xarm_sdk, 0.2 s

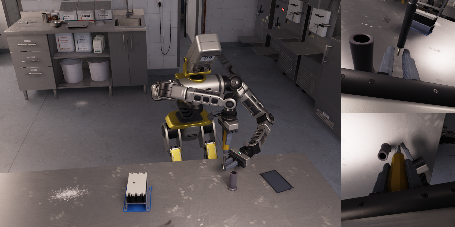R 473 2 1008, 0 -1 -100, -100 -4 0, 28. L 470 14 843, 36 -92 -15, -93 -36 0, 17. Base. Camera 1625 -582 1864, -84 23 -49, 26 97 0
right.set_servo_cartesian([473.4, 1.5, 1008.1, 179.9, -0.4, -87.7])
right.set_gripper_position(215)
left.set_servo_cartesian([469.7, 14.3, 842.8, 179.1, -81.6, -67.7])
left.set_gripper_position(133)
base.move(0.0, 0.0, 0.0)

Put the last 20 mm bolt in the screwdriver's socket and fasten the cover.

right.set_servo_cartesian([473.1, 1.6, 1009.5, 179.9, -0.5, -87.7])
right.set_gripper_position(0)
left.set_servo_cartesian([469.5, 14.3, 843.0, 179.1, -81.7, -67.7])
left.set_gripper_position(119)
